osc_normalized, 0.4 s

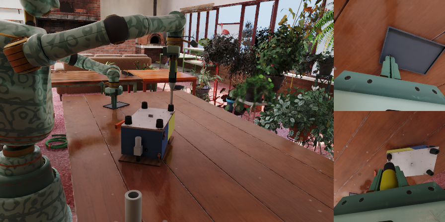R 640 -239 297, 0 0 -100, -49 -87 0, 33. L 502 309 16, 0 -1 -100, 81 59 0, 2. Base. Camera 182 -1217 459, 39 87 -29, 92 -40 4

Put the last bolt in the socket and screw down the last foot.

[0.004, -0.004, -0.029, 0.000, 0.000, 0.000, 0.59, 0.000, 0.000, 0.000, 0.000, 0.000, 0.000, 1.00, 0.000, 0.000, 0.000]
